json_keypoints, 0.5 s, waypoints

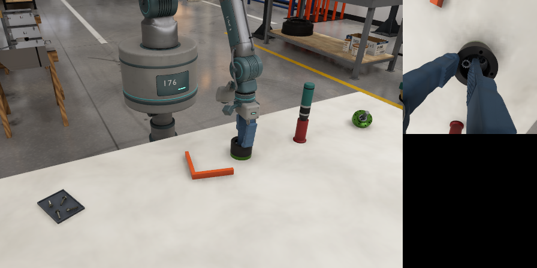R 600 63 56, 7 -1 -100, -99 13 -7, 19. Base. Camera 1380 -500 635, -77 40 -50, 46 89 1
{"arm": {"points": [590.8, 63.4, 176.1, 618.9, 60.3, 57.8, 580.2, 65.3, 55.0]}, "base": [0.0, 0.0, 0.000]}

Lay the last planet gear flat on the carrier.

{"arm": {"points": [590.1, 62.2, 177.5, 618.1, 59.2, 59.3, 579.5, 64.2, 56.4]}}
